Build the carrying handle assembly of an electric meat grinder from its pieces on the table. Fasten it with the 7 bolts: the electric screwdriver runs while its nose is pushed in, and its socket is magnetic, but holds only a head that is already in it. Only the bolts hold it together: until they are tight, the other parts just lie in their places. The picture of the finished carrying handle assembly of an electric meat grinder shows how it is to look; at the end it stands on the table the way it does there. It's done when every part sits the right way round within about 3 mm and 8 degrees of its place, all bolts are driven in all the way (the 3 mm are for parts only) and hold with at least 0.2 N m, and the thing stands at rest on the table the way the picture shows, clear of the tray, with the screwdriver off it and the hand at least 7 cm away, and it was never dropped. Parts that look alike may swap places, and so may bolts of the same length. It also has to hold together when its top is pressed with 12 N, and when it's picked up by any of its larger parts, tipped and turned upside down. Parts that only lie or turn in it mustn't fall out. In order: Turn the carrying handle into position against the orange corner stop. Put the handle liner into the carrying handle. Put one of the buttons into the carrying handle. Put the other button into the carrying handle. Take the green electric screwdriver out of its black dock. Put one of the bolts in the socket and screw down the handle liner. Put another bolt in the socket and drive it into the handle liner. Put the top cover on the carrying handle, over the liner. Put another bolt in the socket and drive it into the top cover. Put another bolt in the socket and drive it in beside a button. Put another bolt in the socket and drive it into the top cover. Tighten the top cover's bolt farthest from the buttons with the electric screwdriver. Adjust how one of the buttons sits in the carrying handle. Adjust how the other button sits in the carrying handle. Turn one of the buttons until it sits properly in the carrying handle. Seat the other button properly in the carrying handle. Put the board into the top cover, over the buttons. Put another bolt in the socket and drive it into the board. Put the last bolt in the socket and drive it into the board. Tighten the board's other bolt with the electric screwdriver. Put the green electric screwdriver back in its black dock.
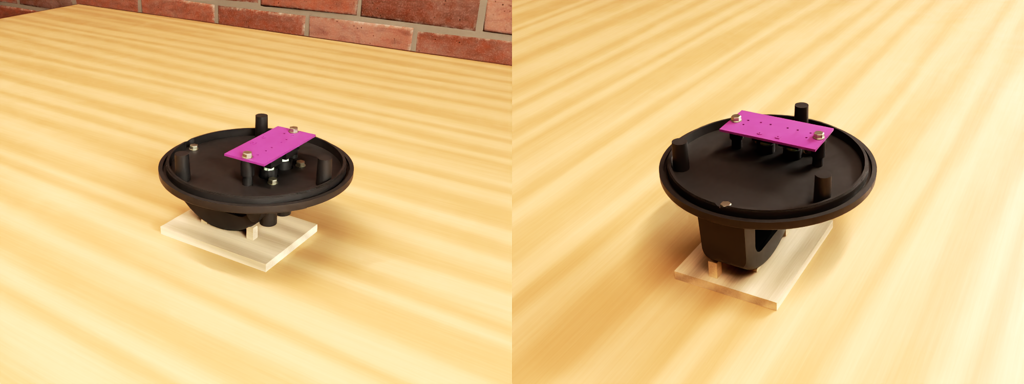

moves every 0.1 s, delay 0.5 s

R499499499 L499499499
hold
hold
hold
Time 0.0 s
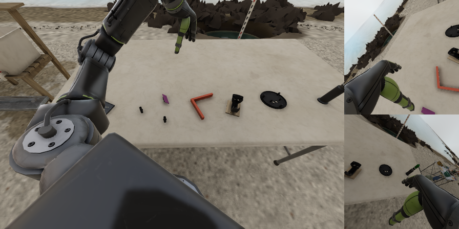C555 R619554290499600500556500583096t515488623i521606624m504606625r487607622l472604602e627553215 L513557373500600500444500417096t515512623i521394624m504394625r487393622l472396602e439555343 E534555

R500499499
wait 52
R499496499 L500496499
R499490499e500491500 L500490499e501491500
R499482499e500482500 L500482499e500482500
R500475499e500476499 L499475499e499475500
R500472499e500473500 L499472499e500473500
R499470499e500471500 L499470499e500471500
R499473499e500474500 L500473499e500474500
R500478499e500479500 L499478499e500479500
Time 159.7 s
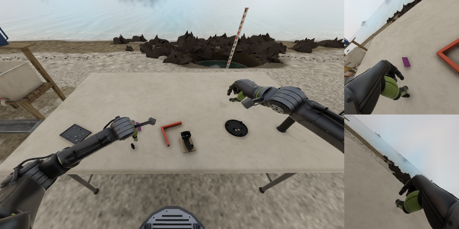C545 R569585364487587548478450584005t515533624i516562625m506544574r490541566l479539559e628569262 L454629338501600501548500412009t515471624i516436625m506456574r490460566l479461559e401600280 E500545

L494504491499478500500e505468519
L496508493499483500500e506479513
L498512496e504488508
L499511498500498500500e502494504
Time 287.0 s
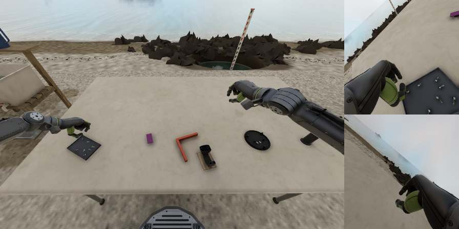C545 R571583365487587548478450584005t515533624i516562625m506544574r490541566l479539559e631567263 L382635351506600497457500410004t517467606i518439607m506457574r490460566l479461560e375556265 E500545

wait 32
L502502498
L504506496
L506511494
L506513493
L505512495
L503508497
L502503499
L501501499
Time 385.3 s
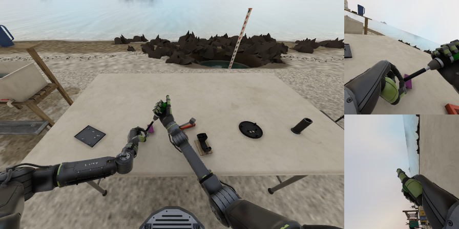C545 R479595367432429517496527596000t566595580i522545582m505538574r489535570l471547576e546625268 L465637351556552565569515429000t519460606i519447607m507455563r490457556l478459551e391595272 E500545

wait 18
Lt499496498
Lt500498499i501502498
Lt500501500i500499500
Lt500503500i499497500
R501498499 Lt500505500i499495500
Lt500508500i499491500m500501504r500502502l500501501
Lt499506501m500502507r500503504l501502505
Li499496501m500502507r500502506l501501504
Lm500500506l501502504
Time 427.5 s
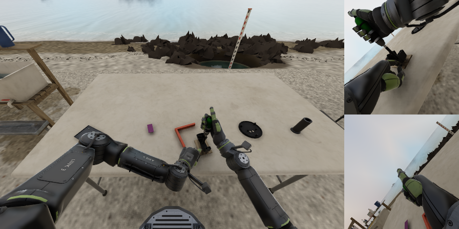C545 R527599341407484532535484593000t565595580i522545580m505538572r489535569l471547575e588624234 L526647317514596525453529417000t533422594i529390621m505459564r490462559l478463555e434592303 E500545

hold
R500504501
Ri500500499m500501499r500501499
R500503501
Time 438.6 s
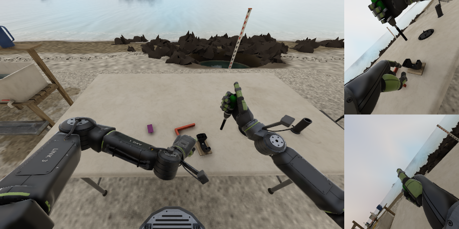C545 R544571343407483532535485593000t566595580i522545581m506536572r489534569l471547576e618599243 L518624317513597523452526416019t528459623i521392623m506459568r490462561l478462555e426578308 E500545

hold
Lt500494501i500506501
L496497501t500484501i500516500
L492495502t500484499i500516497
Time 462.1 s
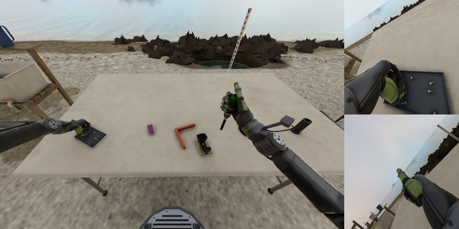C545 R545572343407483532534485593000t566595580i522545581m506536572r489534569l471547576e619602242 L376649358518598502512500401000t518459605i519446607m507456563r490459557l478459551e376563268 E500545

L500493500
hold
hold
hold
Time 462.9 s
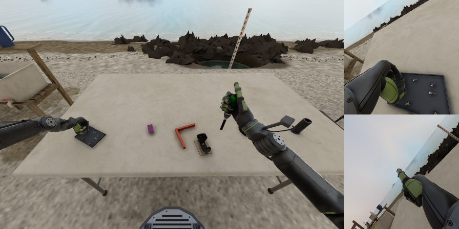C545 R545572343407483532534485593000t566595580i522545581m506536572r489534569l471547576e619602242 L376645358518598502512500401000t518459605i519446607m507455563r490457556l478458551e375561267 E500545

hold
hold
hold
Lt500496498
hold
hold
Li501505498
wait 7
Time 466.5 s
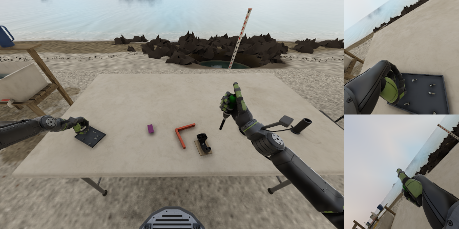C545 R543573344407481531533486593000t566595580i522545581m506536572r489534569l471547576e617604244 L377644358518598503513500401000t518459605i519447607m507455563r490457556l478458551e375560266 E500545

R464506517494494512500 L541496495504492489500e497514489
R464506517494494512500 L540496495505492489500
R464507518494493513500 L541495495506492489500
R462510519493493513500 L544496495506492489500
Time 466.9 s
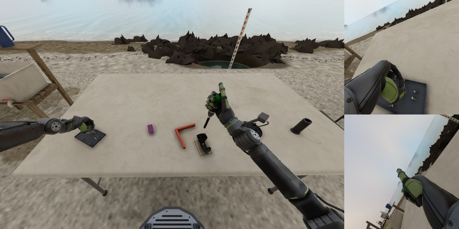C545 R529576351409466525527497596000t566595580i522545581m506536572r489534569l471547576e604614255 L391641357530595509522503403000t518459606i519446607m507455563r490457556l478458551e374557264 E500545

R461509520492493513500 L545496494507491490500
R460509520491493513500 L546495494508491490500
R460509518491494513500 L547495494508491489500
R462508516491494512500 L547496495508491489500e510527505
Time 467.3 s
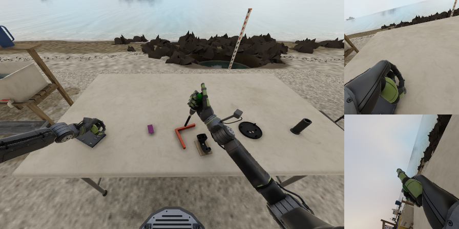C545 R513579359415451519517509598000t566595580i522545581m506536572r489534569l471547576e586621263 L410640355543588520534505406000t518459606i519446607m507455563r490457556l478458551e373564260 E500545

R467509512493495509500 L547496495509491490500
R474509507495496506500 L547495496510491490500
R481510500 L547497494510491490500e520536509
R487510495 L546498493509491491500
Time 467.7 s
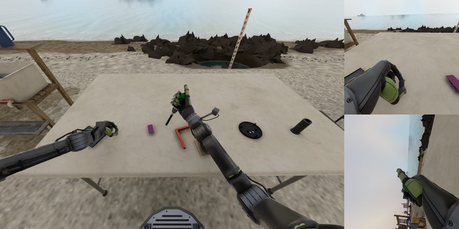C545 R496583368425437517503523597000t566595580i522545581m506536572r489534569l471547576e566624270 L429638354552578535547509412000t518459606i519446607m507455563r490457556l478458551e375575258 E500545

R491512493499500500500e492503495 L543499494508492493500
R493511494e496501496 L536501495508494494500
R495508495 L524504497506496496500
R496504496e499500499 L513505498503498498500
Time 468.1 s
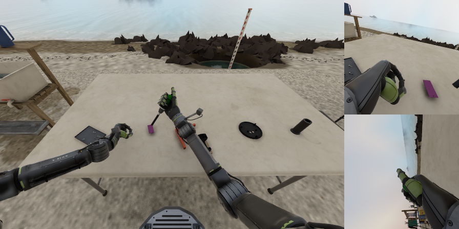C546 R483587371431431519496530595000t566595580i522545581m506536572r489534569l471547576e550623271 L449637354557564551559512420000t518459606i519446607m507455563r490457556l478458551e379589263 E500545

hold
L502500498
hold
L501499499
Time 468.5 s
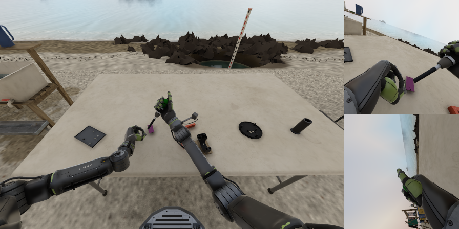C545 R480592369430431518494531595000t566595580i522545581m506536572r489534569l471547576e549624270 L464637352556553564568514428000t518459606i519447607m507455563r490457556l478458551e392602264 E500545

hold
hold
hold
hold
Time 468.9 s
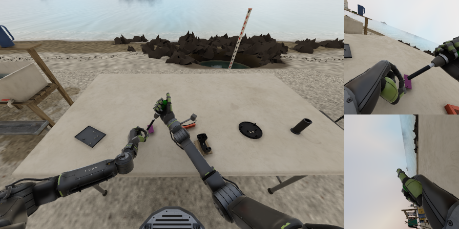C545 R480593369430431519494531595000t566595580i522545581m506536572r489534569l471547576e550624270 L466638351556552565569515429000t518459606i519447607m507455563r490457556l478458551e393603264 E500545

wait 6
R501499498501501500500
R501501498503502501500
R501504497504503502500e489501496
R499504497503502501500
R498502497
R499500498 L501498499
R500500499
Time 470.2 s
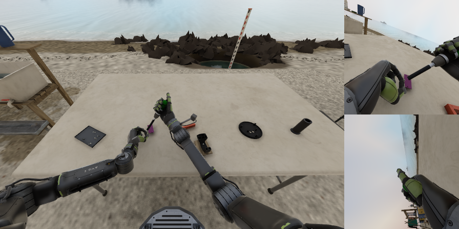C545 R480593368431430518495530595000t566595580i522545581m506536572r489534569l471547576e548624269 L465638351556552565569515429000t518459606i519447607m507455563r490457556l478458551e393603264 E500545

R499500499
R499500499
R499500498 Li501505497
hold
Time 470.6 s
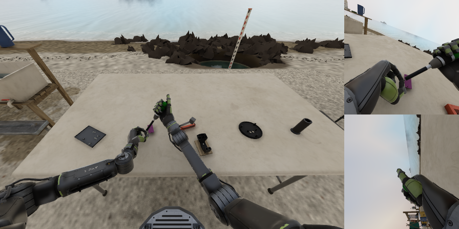C545 R479595368432429517497526596000t566595580i522545581m506536572r489534569l471547576e546624268 L465638351556552565569515429000t518459606i519447607m507455563r490457556l478458551e393603264 E500545

R501500496
R502500495 Lt501496498
R500500498500500501500
R498500500
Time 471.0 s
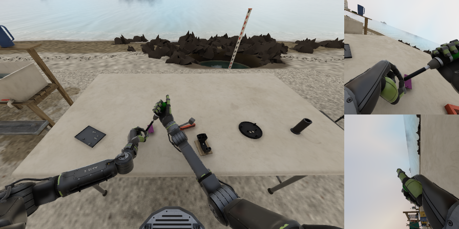C545 R479596368432429517497526596000t566595580i522545581m506536572r489534569l471547576e545624268 L465638351556552565569515429000t518459606i519447607m507455563r490457556l478458551e393603264 E500545

R499500499
R501499497 L502497500
R500499498
R499499500
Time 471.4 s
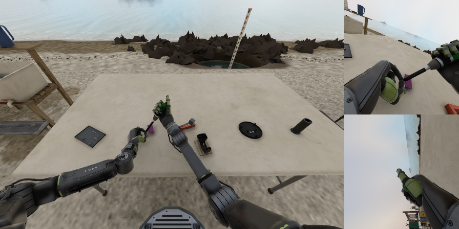C545 R479596367432429517497526597000t566595580i522545581m506536572r489534569l471547576e545625268 L465638351556552565569515429000t518459606i519446607m507455563r490457556l478458551e393603264 E500545

R500499498
R501499496
R500499498
R498499500 Lt502496498
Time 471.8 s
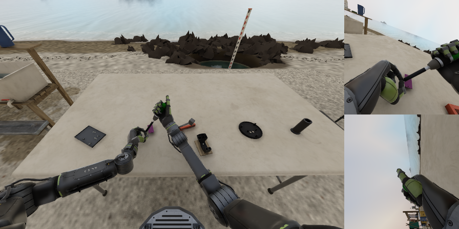C545 R479596367432429517497526597000t566595580i522545581m506536572r489534569l471547576e545625268 L465638351556552565569515429000t518459606i519446607m507455563r490457556l478458551e393603263 E500545

R499499498
R501500496
R500500497
R498499499
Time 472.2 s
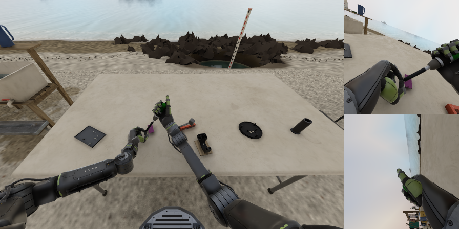C545 R479596366432429517497526597000t566595580i522545581m506536572r489534569l471547576e545625268 L465638351556552565569515429000t518459606i519446607m507455563r490457556l478458551e393603263 E500545

R499500498
R500500496
R500501497
R498501498
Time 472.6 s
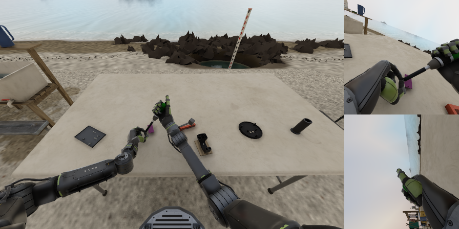C545 R479595366432429517497526597000t566595580i522545581m506536572r489534569l471547576e545625267 L465638351556552565569515429000t518459606i519447607m507455563r490457556l478458551e393603263 E500545

R497501498
R497502497
R497502496 L503497500
R497503496
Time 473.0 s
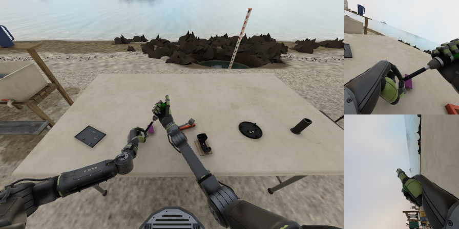C545 R478595366432429517497525597000t566594580i522545581m506536572r489534569l471547576e545625267 L465638351556552565569514429000t518459606i519447607m507455563r490457556l478458551e393603263 E500545

R497503496
R497504496
hold
R499503498 Lt502495498
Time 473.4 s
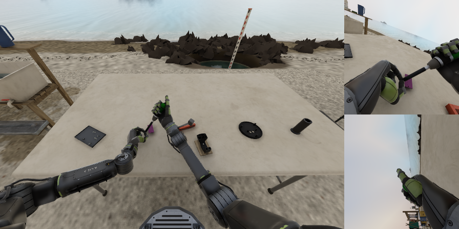C545 R478596366431429516497525597000t566594580i522545581m506536572r489534569l471547576e545625267 L465638351556552565569514429000t518459606i519446607m507455563r490457556l478458551e393603263 E500545

R501502499
hold
R502500499
R503499500
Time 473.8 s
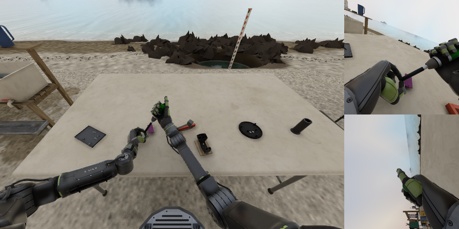C545 R476596365432429517497526597000t566595579i522545581m506536572r489534569l471547576e543625266 L465639351556552564569514429000t518459606i519447607m507455563r490457556l478458551e393603264 E500545

R504499501 L500498499
R504497502
R505496503
R506496503
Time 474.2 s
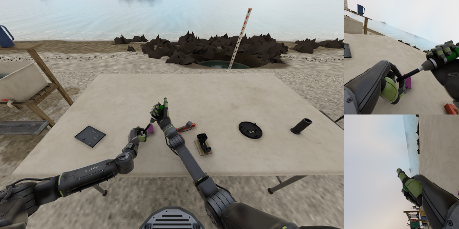C545 R476598365433428518497527596000t566595579i522545581m506536572r489534569l471547576e542625265 L466638351556552565569515429000t519459606i519447607m507455563r490457556l478458551e393603264 E500545

R506496502 Lt501494496
R505496501
R504496501 L499498498500499500500
hold
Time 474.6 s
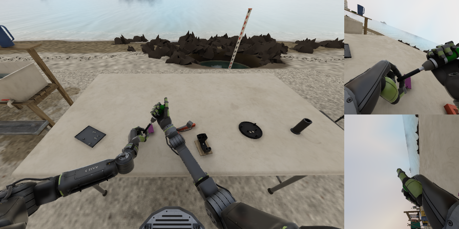C545 R477597366433428518496527596000t566595579i522545581m506536572r489534569l471547576e543625266 L466638352556552565569515429000t519459607i519447607m507455563r490457556l478458551e393603264 E500545

R503498500
hold
hold
hold
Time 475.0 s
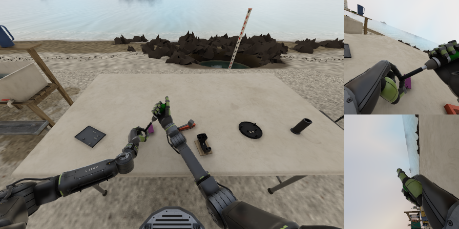C545 R478596366433428518496528596000t566595579i522545581m506536572r489534569l471547576e544625267 L466638352556552565569515429000t519459607i519447607m507455563r490457556l478458551e393603264 E500545

hold
hold
R501498499
R501497499
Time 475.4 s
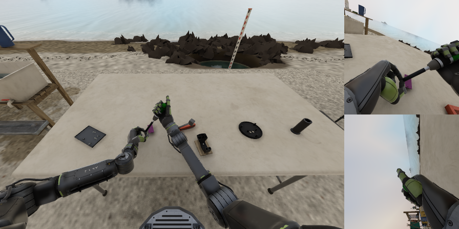C545 R479596367432428518497527596000t566595579i522545581m506536572r489534569l471547576e545625267 L465638351556552565569515429000t519459606i519447607m507455563r490457556l478458551e393603264 E500545

hold
hold
L501499499
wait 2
R502498499
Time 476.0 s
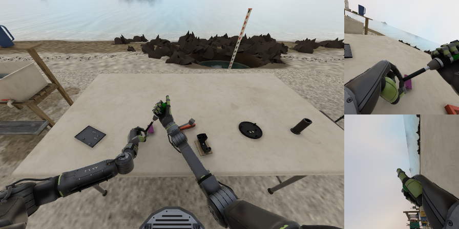C545 R479596367432429517497526596000t566595580i522545581m506536572r489534569l471547576e545625267 L465638351556552565569515429000t519459606i519447607m507455563r490457556l478458551e393603264 E500545

hold
R502497499
hold
hold
hold
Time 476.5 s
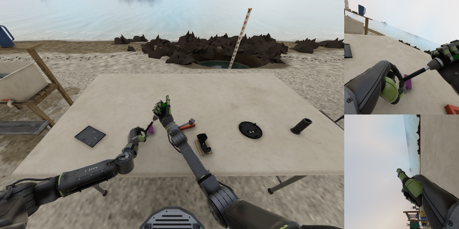C545 R479596367432429517497526596000t566595580i522545581m506536572r489534569l471547576e545625267 L465638351556552565569515429000t519459606i519447607m507455563r490457556l478458551e393603264 E500545

hold
hold
R502497500
R504495501
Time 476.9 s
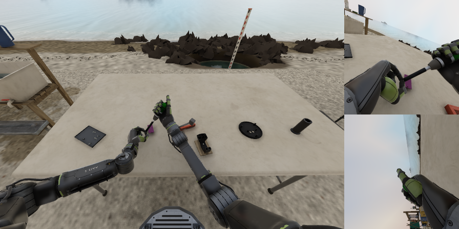C545 R479595367432428517497526596000t566595580i522545581m506536572r489534569l471547576e545625267 L465638351556552565569514429000t519459606i519447607m507455563r490457556l478458551e393603264 E500545

R506493502
R506493502 Lt500494496
R504494501
hold
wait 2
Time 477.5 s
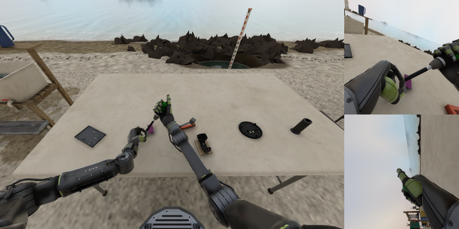C545 R481594368432429517497526596000t566595580i522545581m506536572r489534569l471547576e546625268 L465638351556552565569514429000t519459606i519447607m507455563r490457556l478458551e393603264 E500545

hold
hold
hold
hold
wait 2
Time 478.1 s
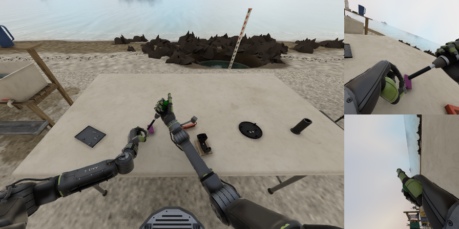C545 R481593368432429517497526596000t566595580i522545581m506536572r489534569l471547576e547625269 L465638351556552565569514429000t519459606i519447607m507455563r490457556l478458551e393603264 E500545

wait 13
R500499499
R498501500500500499500
R497502500
R497502499
R498502498
Re500499501
R500500499
R500500499
R499500498
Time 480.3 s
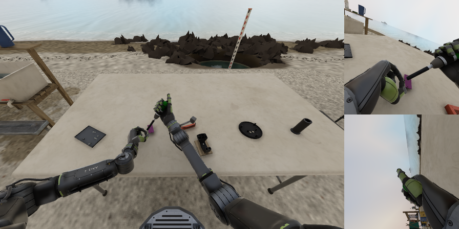C545 R480594368432429517497526596000t566595580i522545581m506536572r489534569l471547576e546624269 L465638351556552565569514429000t519459606i519447607m507455563r490457556l478458551e393603264 E500545

hold
R500499497 L501498499
R502499496
R502500497500501500500
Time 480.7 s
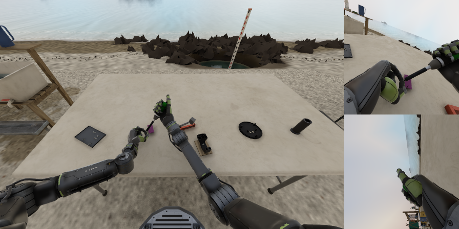C545 R479596368432429517497526596000t566595580i522545581m506536572r489534569l471547576e546624269 L465638351556552565569514429000t519459606i519447607m507455563r490457556l478458551e393603264 E500545

R499499499
R499499499500500500500
R501499497
R501499498
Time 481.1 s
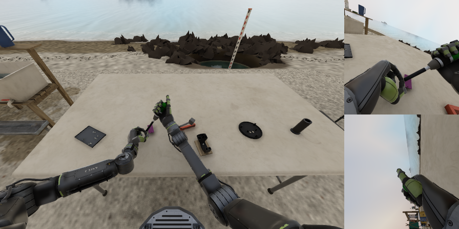C545 R479596367432429517497526597000t566595580i522545581m506536572r489534569l471547576e546625268 L465638351556552565569514429000t519459606i519447607m507455563r490457556l478458551e393603264 E500545

R499499500
R499498500
R501498497
R501498497
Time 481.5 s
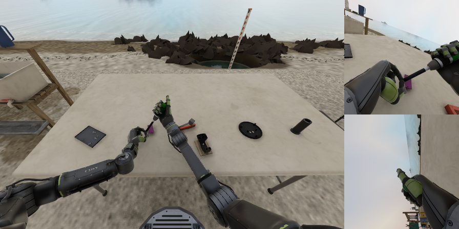C545 R479596367432429517498525597000t566595580i522545581m506536572r489534569l471547576e545625268 L465638351556552565569514429000t518459606i519447607m507455563r490457556l478458551e393603264 E500545

R499498500
R499498500
R501499497
hold
